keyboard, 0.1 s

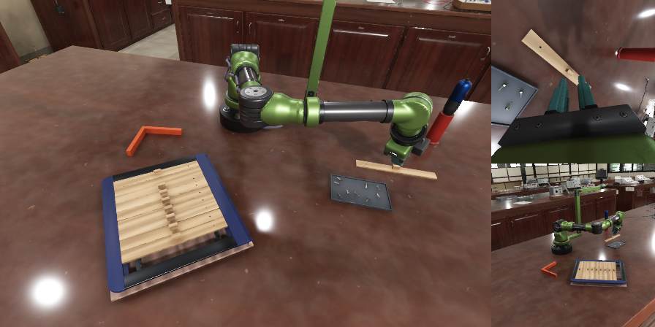R 425 438 541, 41 83 37, 61 -55 56, 21. Camera 508, 2 66 75, 100 -2 0

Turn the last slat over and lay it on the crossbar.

> d2 w2 k2 e6 j3 z2
